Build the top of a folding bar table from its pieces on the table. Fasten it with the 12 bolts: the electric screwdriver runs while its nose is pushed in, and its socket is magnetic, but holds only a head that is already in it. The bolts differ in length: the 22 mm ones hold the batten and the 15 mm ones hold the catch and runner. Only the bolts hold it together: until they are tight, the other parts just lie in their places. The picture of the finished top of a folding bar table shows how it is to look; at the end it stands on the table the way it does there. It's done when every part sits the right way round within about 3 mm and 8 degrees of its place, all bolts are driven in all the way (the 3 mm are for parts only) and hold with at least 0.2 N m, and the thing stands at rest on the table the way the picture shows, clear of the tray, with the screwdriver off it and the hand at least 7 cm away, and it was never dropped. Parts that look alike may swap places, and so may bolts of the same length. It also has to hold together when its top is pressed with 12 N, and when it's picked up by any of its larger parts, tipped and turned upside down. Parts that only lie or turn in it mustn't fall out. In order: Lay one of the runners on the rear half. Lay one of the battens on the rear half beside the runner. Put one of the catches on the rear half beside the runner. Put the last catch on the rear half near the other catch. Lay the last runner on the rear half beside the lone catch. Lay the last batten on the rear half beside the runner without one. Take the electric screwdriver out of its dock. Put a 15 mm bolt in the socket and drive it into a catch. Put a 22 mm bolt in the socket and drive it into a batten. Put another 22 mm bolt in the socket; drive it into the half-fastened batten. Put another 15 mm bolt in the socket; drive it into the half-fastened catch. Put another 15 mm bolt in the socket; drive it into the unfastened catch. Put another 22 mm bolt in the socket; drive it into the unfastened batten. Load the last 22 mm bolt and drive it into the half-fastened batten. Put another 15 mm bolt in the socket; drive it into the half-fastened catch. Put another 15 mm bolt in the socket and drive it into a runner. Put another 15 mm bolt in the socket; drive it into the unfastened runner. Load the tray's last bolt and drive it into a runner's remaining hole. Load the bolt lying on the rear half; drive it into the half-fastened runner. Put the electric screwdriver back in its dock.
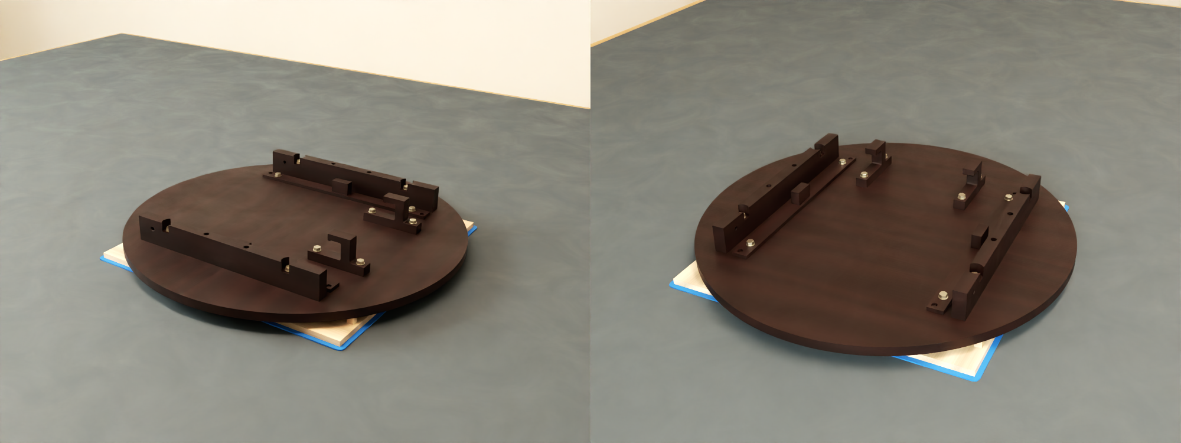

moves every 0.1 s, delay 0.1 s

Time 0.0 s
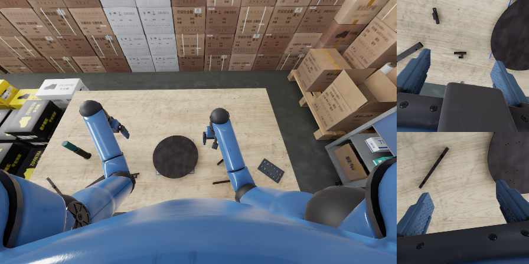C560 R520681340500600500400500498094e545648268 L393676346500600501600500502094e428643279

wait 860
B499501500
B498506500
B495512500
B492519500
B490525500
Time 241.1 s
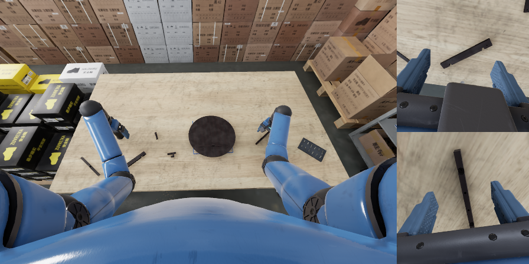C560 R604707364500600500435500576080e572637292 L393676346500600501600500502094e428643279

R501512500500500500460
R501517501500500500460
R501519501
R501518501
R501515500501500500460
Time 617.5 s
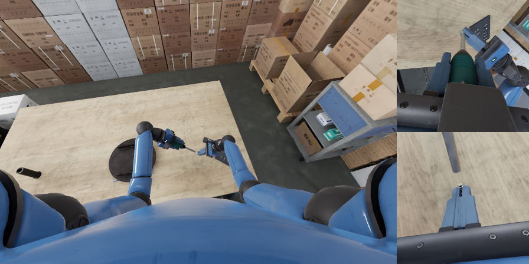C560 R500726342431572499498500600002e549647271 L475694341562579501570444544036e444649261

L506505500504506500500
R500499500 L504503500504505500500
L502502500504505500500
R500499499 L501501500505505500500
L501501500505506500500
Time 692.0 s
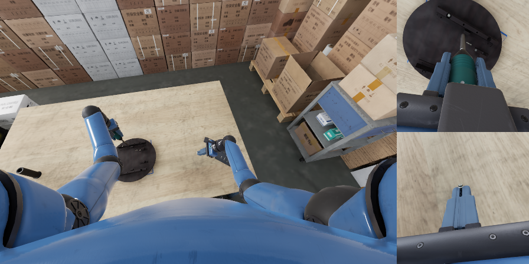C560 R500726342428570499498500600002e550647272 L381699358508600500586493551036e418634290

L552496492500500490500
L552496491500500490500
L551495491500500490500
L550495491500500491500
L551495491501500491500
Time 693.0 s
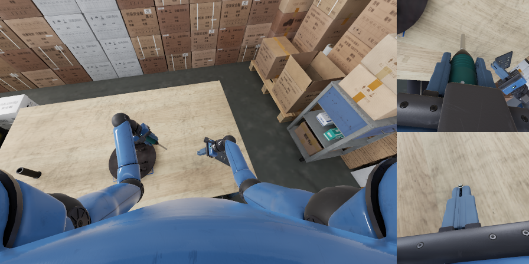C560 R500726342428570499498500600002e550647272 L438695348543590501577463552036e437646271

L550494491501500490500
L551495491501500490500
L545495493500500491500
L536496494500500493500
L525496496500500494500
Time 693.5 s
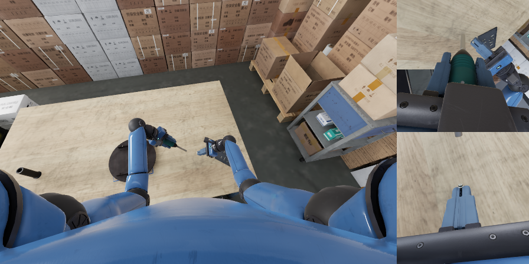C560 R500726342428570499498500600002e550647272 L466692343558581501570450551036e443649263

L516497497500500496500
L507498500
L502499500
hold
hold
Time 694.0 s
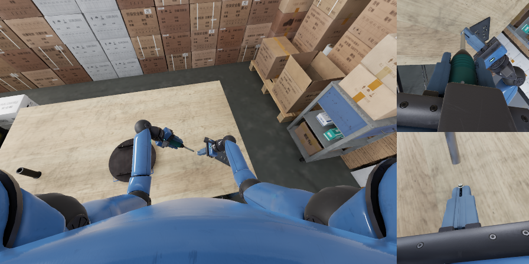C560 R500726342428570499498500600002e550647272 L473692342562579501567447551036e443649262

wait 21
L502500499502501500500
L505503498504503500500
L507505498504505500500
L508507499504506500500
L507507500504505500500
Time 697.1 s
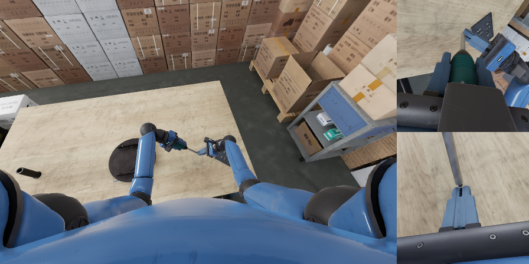C560 R500726342428570499498500600002e550647272 L477697341562579501574442534036e444649261

L501501499507509500500
L501500500511513500500
L501499500513516500500
L501499500514517500500
L501499499514518500500
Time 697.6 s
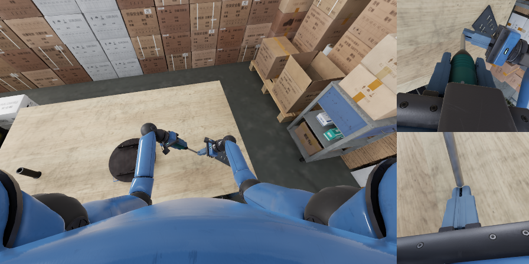C560 R500726342428570499498500600002e550647272 L478697341562579501578438508036e444649261

L501499499514518500500
L501499499514517500500
L500499500514517500500
L500498500514518500500
L500498500514518500500
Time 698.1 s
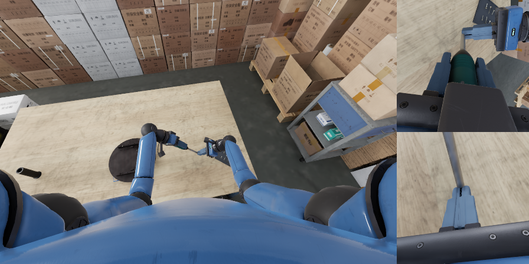C560 R500726342428570499498500600001e550647272 L478697341562579501574442466036e444649261

L501499499514517500500
L500499499514517500500
L500499499514518500500
L500498500513518500500
L501499500510513500500
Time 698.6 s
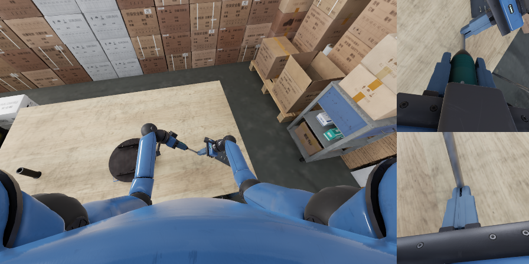C560 R500726342428570499498500600002e550647272 L478697341562579502556457429036e444649261

L501500499
hold
hold
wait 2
L501500500
hold
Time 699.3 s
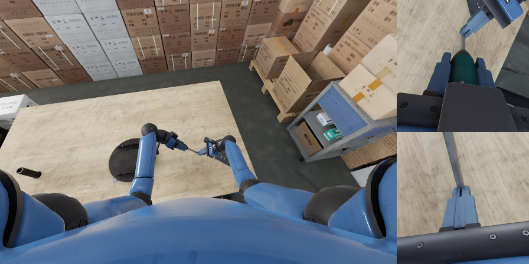C560 R500726342428570499498500600001e550647272 L478697341562579501548464420036e444649261

hold
hold
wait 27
R499500500500500500514 L500499499
R499500500500500500513 L500498499
hold
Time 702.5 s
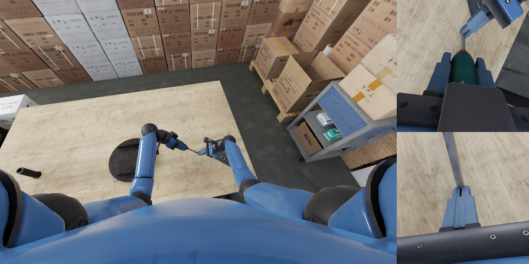C560 R500726342428570499498500600001e550647272 L478697341561579502548464420036e444649261

L501498499
L500497499
L498496500
L495493501
L491489501500499501500
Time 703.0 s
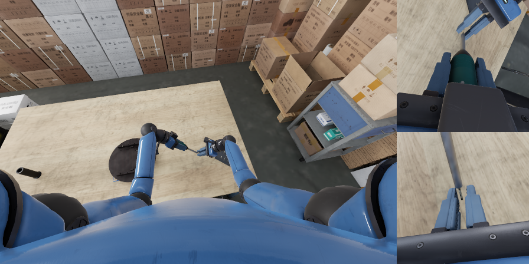C560 R500726342428570499498500600014e550647272 L478696341562579501548464420036e444649260

R503500500500499499500 L485487502500497502500
R508502501501495495500 L477489505500493503500
R517504502502490489520 L469492509499487505500
R529507504504483482500 L459495514498479509500
R540510507506477476500 L451499518496474512500
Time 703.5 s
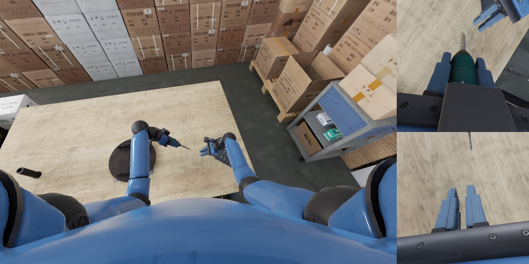C560 R505727342437578493487499599014e550646274 L465691344555583510562467429036e443649260

R548511510509472472500 L447501520495472512500
R551510512512470470500 L445501521494470512500
R550509514516470472500 L445501520493469512500
R548508515518472475500 L445501519492470511500
R544507514518474478500 L446501517490470510500
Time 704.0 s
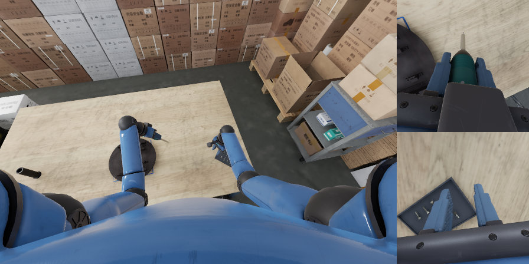C560 R531733349488599494438497578034e548645279 L436692355526594522595479477036e441648264

R537505512517477482500 L447500517489469509500
R526503509513484488500 L446500517488469508500
R515502506508490493500 L449501516488471506500
R506501503 L456501514489475504500
L465502511491480503500
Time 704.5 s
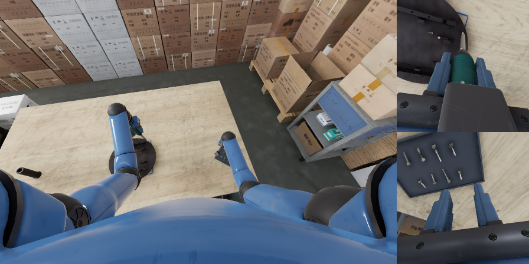C560 R546735354511598517417500555034e549648270 L408694364504600508594494534036e433642282

L475504508494486502500
L485505504497492502500
R501499499 L494504502499496501500
L500502501
L501500500
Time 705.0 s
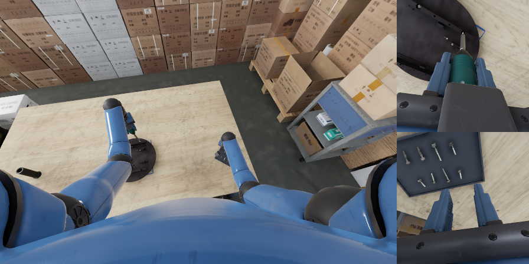C560 R546735354511598517417500555034e550648270 L398697367500600500586500552036e427635293

hold
hold
hold
hold
hold
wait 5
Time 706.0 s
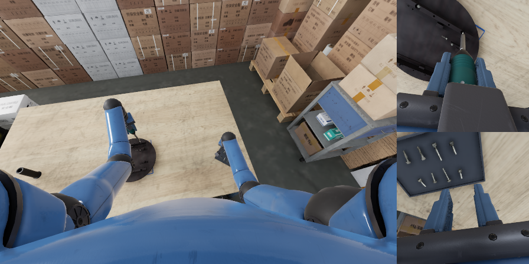C560 R546735354511598517417500555034e550648270 L398697367500600500586499552036e427635293

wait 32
R500500499500500500475
R500501499 L500500499
R500502500 L500502498
R500504500 L500504498
R500507500 L500504499
R501511500 L500503499
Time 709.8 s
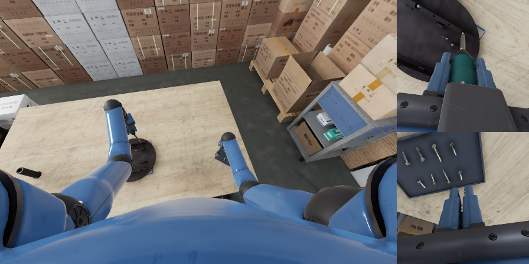C560 R546736354511598517417500555008e549647271 L398698367500600500586499552036e427635292

R501512499 L500501499
R500510499 L501501499
R500508500 L501501500
R500506499 L500501500
R500503499 L500500500
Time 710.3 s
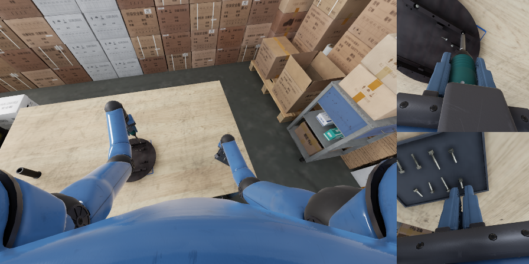C560 R546742354511598517417500555008e549647274 L398700367500600500586499552036e427636292

R500501500 L500501499
hold
hold
hold
hold
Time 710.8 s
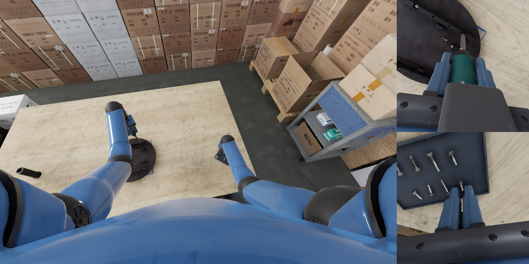C560 R546743354511598517417500555008e549646274 L398701367500600501586499552036e427636292

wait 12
L501499500
R500501499 L501501500
R500502499500500500503 L500503499
R500502500500500500503 L500504499
R500502500500500500503 L500504499
R500502499501500500503 L500504500
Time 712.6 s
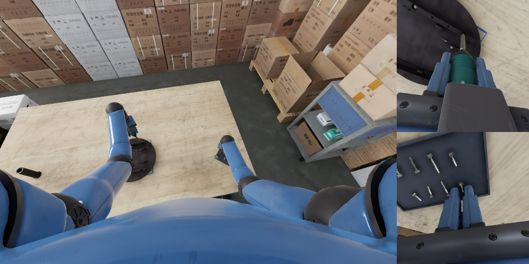C560 R546744354511598517417500555008e549646275 L398703367500600501586499552036e427635292

R500501499501500500503 L500504500
R500500499500500500496 L500503499
L500504499
L500505499
L500505500
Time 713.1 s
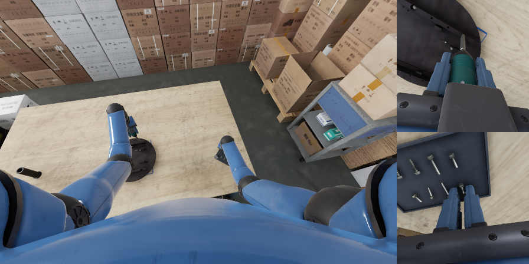C560 R546744354511598517417500555011e548646275 L398705367500600501586499552036e426635293

R499500499 L500505499
R498500497
R498501497498500501500 L500505499
R498501498495500503500
R499501500492500505500
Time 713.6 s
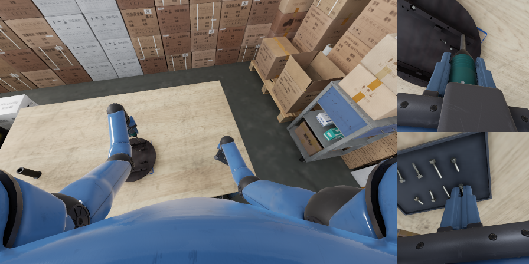C560 R545745353510598515417500555004e548646275 L398705368500600501586499552036e426635294

R500502500490500506500
R500502501492500505500
R499502500494500504500
R500501499497500502495
R500501499
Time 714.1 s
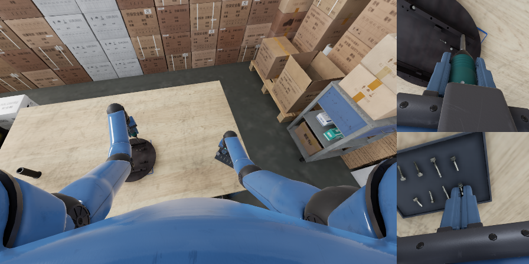C560 R545745353501600502417500555004e549643285 L398705367500600501586499552036e426635294

L500504499
hold
hold
hold
hold
